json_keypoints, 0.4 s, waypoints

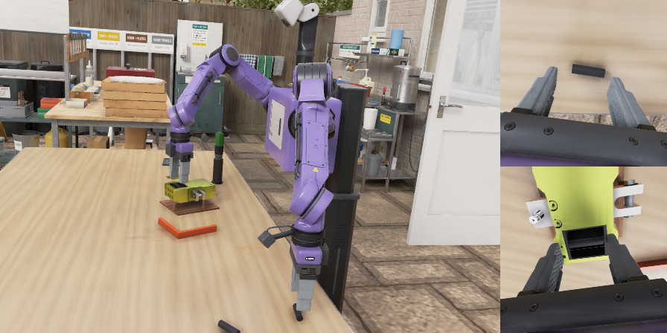R 461 48 869, 0 0 -100, -46 89 0, 57. L 221 725 813, 0 0 -100, -11 -99 0, 66. Base. Camera 514 1579 1320, -18 -95 -25, -98 17 7
{"right": {"points": [461.2, 47.8, 988.9, 478.8, 13.8, 868.8, 443.2, 82.0, 868.9]}, "left": {"points": [221.2, 725.1, 932.9, 216.4, 682.5, 812.9, 225.7, 768.0, 813.0]}, "base": [0.0, 0.0, 0.000]}

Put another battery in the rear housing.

{"right": {"points": [461.8, -41.8, 1004.7, 487.4, -63.0, 884.6, 436.4, -20.1, 884.7]}, "left": {"points": [220.1, 719.0, 906.4, 215.9, 676.1, 786.4, 224.0, 761.7, 786.4]}, "base": [-0.1, 0.0, 0.000]}
